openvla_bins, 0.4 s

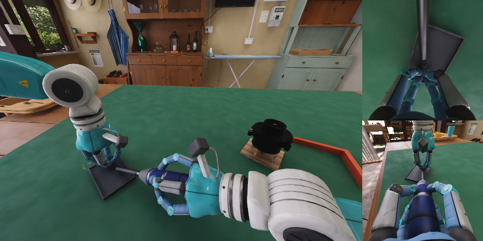R -40 121 266, -85 7 53, 52 29 80, 27, tips 0 -20 122, 21 0 122, 0 20 123, -21 0 122. L -201 115 355, 0 85 52, 33 50 -80, 0, tips 0 6 123, 7 0 123, 0 -6 123, -7 0 124. Base. Head 0 32. Camera 300, 0 -85 -52

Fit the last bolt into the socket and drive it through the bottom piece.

121 130 122 128 138 134 24 128 128 128 128 128 128 128 128 128 128 128 128 128 128 128 128 128 128 0 128 128 128 128 128 128 128 128 128 128 128 128 128 128 128 128 128
